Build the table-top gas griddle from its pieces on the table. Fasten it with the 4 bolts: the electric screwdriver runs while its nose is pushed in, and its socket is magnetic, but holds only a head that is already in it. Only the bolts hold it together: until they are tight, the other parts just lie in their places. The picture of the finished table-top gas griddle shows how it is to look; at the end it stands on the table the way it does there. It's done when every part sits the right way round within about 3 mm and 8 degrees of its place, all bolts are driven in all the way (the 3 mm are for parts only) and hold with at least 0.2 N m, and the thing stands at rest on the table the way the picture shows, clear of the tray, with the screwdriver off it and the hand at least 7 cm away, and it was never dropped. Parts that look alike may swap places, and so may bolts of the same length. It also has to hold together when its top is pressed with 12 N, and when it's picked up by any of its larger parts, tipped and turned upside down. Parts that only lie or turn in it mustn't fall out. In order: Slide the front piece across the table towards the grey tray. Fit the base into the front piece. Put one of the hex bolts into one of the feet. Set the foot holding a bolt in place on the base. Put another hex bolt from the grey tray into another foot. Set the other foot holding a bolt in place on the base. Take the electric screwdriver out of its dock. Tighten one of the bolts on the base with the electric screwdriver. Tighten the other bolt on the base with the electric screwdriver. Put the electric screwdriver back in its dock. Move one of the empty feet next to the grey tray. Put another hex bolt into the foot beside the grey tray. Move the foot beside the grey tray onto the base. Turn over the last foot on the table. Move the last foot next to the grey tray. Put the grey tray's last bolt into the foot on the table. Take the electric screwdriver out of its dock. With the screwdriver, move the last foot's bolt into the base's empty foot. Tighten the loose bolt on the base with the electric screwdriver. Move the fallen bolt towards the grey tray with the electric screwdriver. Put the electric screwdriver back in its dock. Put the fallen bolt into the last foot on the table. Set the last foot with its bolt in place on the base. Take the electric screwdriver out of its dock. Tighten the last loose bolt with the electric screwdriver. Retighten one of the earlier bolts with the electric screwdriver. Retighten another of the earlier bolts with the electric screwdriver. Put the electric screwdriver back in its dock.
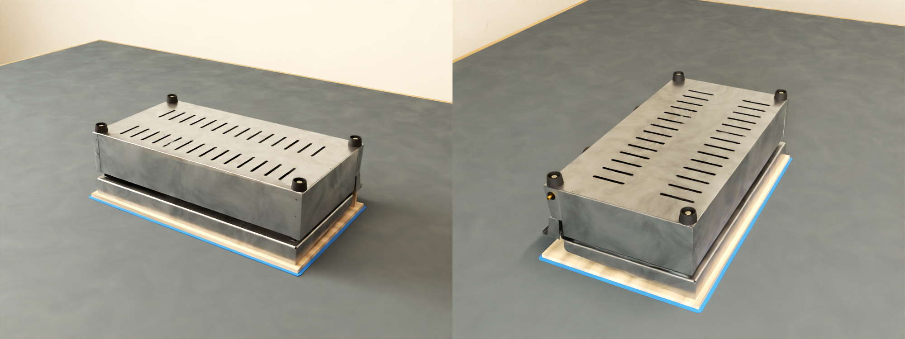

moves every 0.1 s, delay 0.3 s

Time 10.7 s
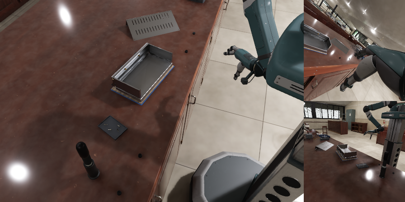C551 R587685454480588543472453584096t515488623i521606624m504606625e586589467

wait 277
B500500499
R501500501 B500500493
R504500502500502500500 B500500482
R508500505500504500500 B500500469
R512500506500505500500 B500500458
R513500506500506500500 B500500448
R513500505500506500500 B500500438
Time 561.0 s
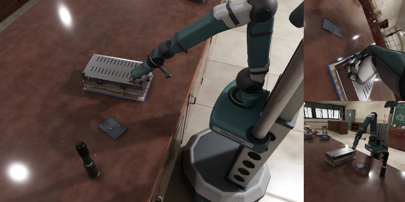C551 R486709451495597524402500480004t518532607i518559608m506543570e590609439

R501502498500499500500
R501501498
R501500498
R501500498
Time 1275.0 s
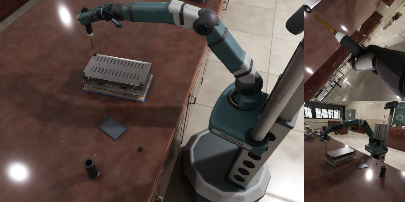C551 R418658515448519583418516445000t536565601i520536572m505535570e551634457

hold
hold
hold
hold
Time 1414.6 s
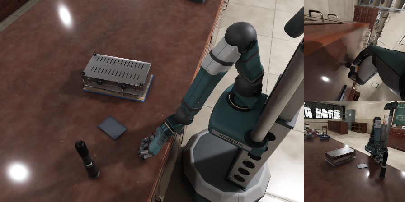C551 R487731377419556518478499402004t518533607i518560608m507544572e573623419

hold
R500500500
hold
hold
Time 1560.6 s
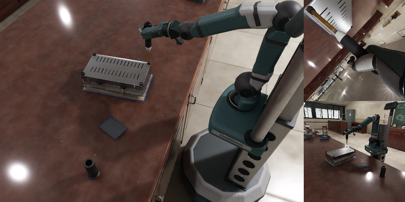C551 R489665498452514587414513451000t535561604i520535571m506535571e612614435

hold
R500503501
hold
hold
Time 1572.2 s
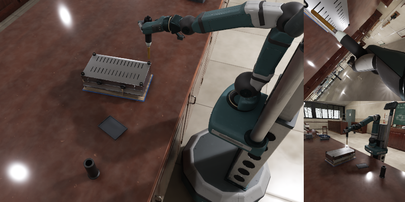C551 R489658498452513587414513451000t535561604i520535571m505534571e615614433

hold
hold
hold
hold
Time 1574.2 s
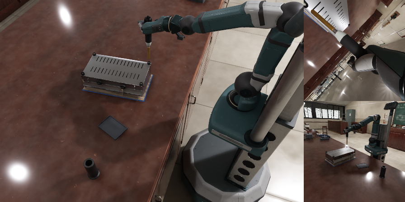C551 R489658498452513587414513451000t535561604i520535571m505534571e615614433

hold
hold
hold
hold
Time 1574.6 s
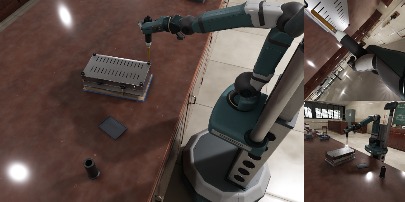C551 R489658498452513587414513451000t535561604i520535571m505534571e615614433

hold
hold
hold
hold
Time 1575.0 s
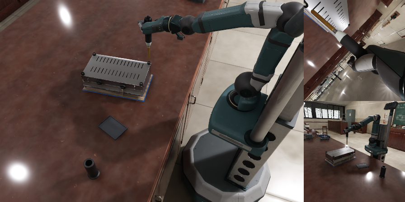C551 R489658498452513587414513451000t535561604i520535571m505534571e615614433

hold
hold
hold
hold
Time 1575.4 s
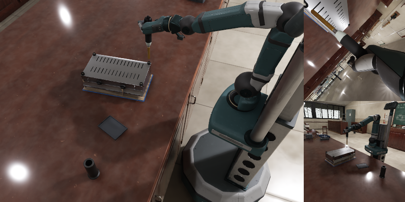C551 R489658498452513587414513451000t535561604i520535571m505534571e615614433

hold
hold
hold
hold
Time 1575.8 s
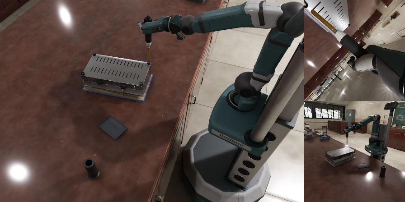C551 R489658498452513587414513451000t535561604i520535571m505534571e615614433

hold
hold
hold
hold
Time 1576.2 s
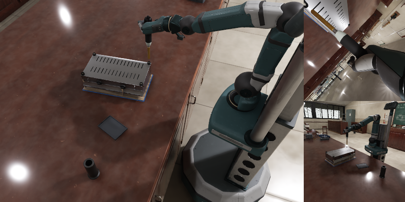C551 R489658498452513587414513451000t535561604i520535571m505534571e615614433

hold
hold
hold
hold
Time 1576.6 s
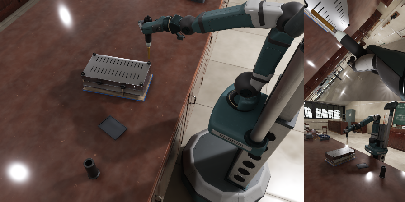C551 R489658498452513587414513451000t535561604i520535571m505534571e615614433

hold
hold
hold
hold
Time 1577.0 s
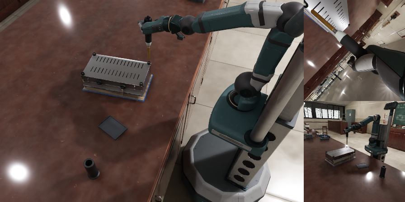C551 R489658498452513587414513451000t535561604i520535571m505534571e615614433

hold
hold
hold
hold
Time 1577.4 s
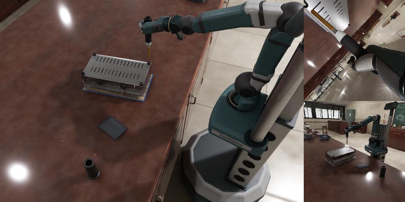C551 R489658498452513587414513451000t535561604i520535571m505534571e615614433

hold
Ri501511485
hold
hold
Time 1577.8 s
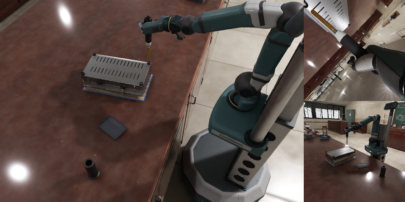C551 R489658498452513587414513451000t535561604i520535571m505534571e615614433

Rm501509485
hold
hold
hold
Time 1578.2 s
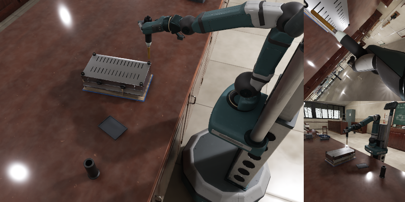C551 R489658498452513587414513451000t535561604i519535571m505534571e615614433

hold
Rm500509485
hold
hold
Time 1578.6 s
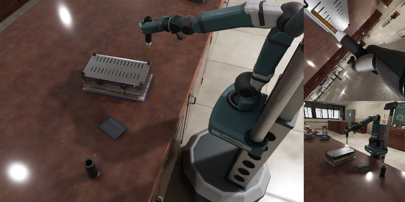C551 R489658498452513587414513451000t535561604i519535571m506534571e615614433

hold
hold
Ri502511485
R498499494499499500500
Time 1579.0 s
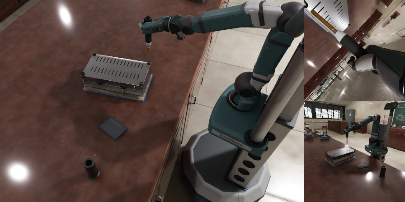C551 R489658498452513587414513451000t535561604i519535571m505534571e615614433

R496499486499497500500
R493498474500494499500
R489498462500491499500
R486498454499489500500
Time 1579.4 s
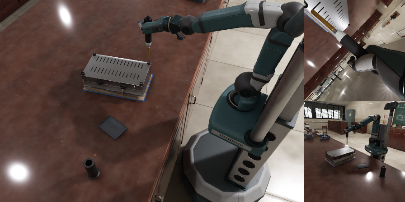C551 R488658496451513586415512450000t535561604i520535571m505534571e615615433

R485497451499488500500
R485496449499488500500
R485497449499488500500
R486502456499489500500
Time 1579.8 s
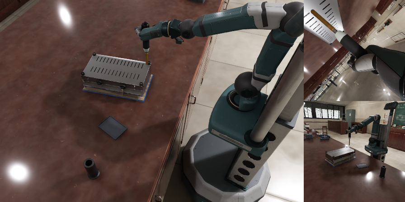C551 R484657481441514579422513439000t535561604i520535571m505534571e617615434

R489509467500492500500
R493514479500495500500
R497515489
R500511496499499499500
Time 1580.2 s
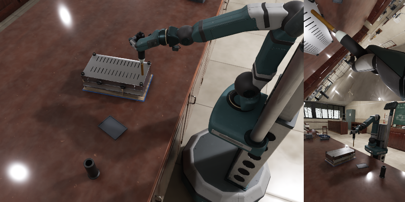C551 R478658463430513570431513429000t535561604i520535571m505534571e616615436

R501505498
hold
R500500499
hold
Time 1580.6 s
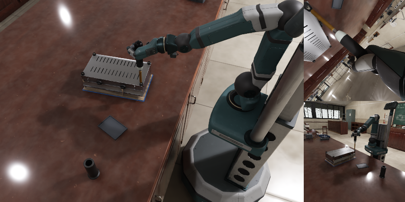C551 R476663459428514568433513427000t535561604i520535571m506534571e614614437

hold
hold
hold
hold
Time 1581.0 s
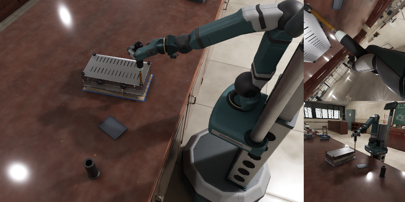C551 R476663459428514568433513426000t535561604i520535571m506534571e614614437

hold
hold
hold
hold
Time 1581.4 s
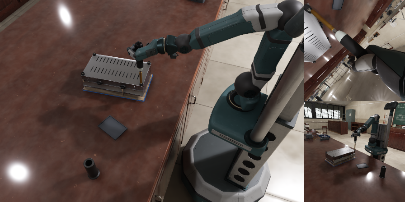C551 R476663459428514568433513426000t535561604i520535571m506534571e614614437

hold
hold
hold
hold
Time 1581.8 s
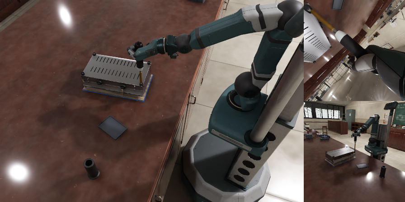C551 R476663459428514568433513426000t535561604i520535571m506534571e614614437

hold
hold
hold
hold
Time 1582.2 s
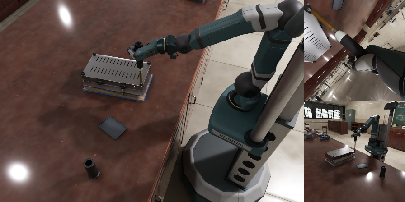C551 R476663459428514568433513426000t535561604i520535571m506534571e614614437

hold
hold
hold
hold
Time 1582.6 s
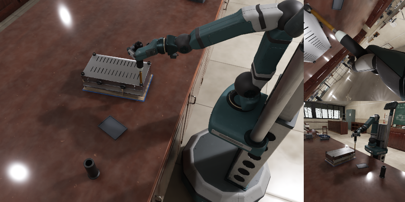C551 R476663459428514568433513426000t535561604i520535571m506534571e614614437

hold
hold
hold
hold
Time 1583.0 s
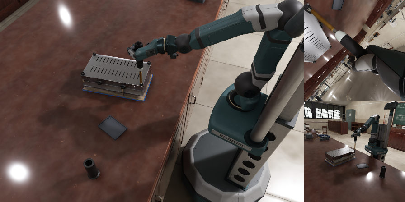C551 R476663459428514568433513426000t535561604i520535571m506534571e614614437

hold
hold
hold
hold
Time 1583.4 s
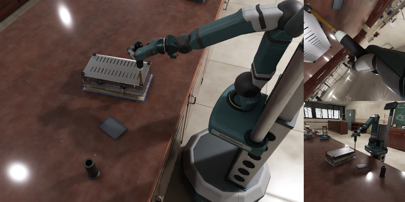C551 R476663459428514568433513426000t535561604i520535571m506534571e614614437

hold
hold
hold
hold
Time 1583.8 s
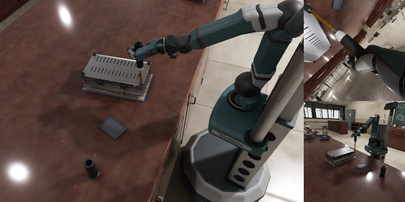C551 R476663459428514568433513426000t535561604i520535571m506534571e614614437

hold
hold
hold
hold
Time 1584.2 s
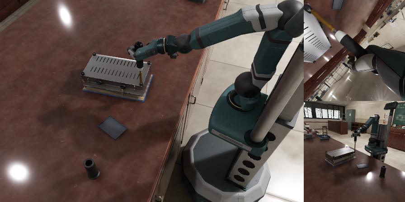C551 R476663459428514568433513426000t535561604i520535571m506534571e614614437

hold
hold
hold
hold
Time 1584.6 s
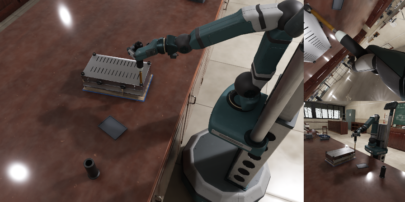C551 R476663459428514568433513426000t535561604i520535571m506534571e614614437

hold
hold
hold
hold
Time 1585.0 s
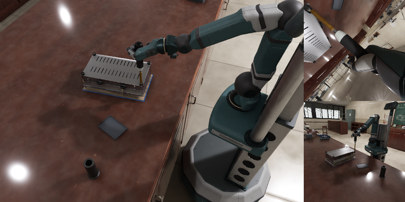C551 R476663459428514568433513426000t535561604i520535571m506534571e614614437

R500500501
R500502502
R500503502
hold
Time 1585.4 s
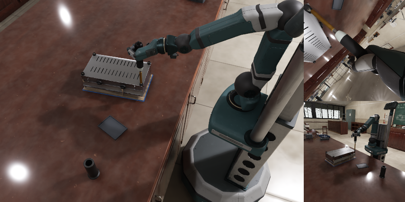C551 R476663459428514568433513426000t535561604i520535571m506534571e614614437

R500500500
hold
hold
hold
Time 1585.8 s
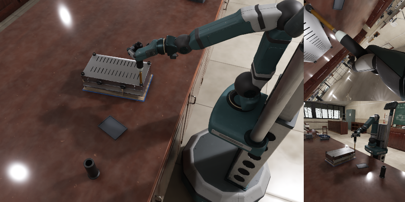C551 R476664460428514568433513427000t535561604i520535571m506534571e613614437

hold
hold
hold
hold
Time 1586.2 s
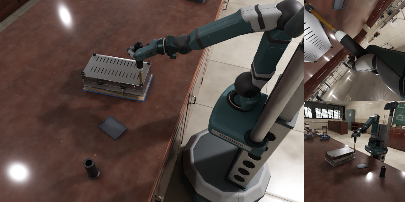C551 R476664460428514568433513427000t535561604i520535571m506534571e613614437

hold
hold
hold
hold
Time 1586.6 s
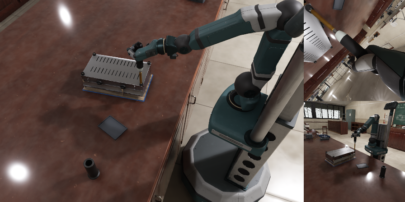C551 R476664460428514568433513427000t535561604i520535571m506534571e613614437

hold
hold
hold
Rm500509485
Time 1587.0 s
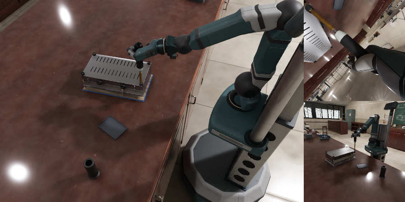C551 R476664460428514568433513427000t535561604i520535571m506534571e613614437

hold
hold
hold
R501500500
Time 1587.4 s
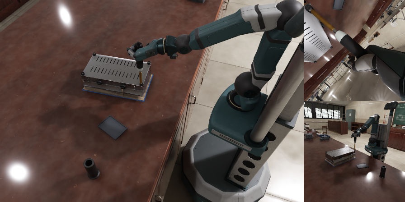C551 R476664460428514568433513427000t535561604i520535571m505534571e613614437

hold
hold
hold
hold
